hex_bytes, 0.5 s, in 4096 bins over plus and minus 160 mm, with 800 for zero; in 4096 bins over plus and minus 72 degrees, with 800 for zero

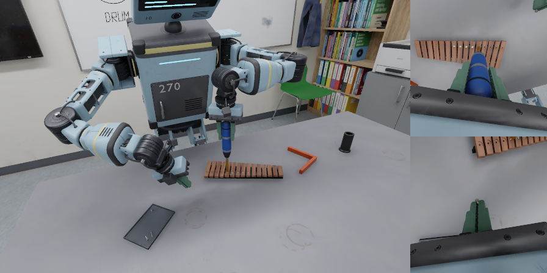R -98 512 582, 42 87 25, 91 -39 -17, 2. L 52 390 687, 0 100 0, -96 0 28, 34. Base. Camera 585, -3 49 87, 100 7 0

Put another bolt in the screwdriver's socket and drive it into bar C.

BDC9E59DA6F09B5C4FFFF8057E380D800800800D1C800800800
